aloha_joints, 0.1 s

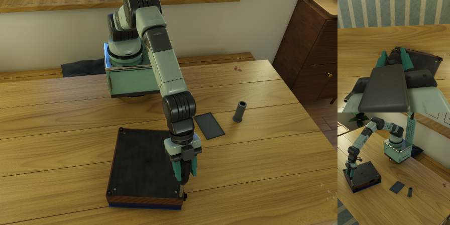R joints -9 48 1 71 0 39 1, 673 89 264, 37 8 -93, 16 -99 -2, 38. Camera 1063 -76 973, -66 17 -73, 20 98 5
[-0.159, 0.843, 0.022, 1.234, -0.004, 0.679, 0.018, 0.40]

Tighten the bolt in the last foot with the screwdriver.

[-0.157, 0.846, 0.023, 1.231, -0.003, 0.681, 0.017, 0.00]
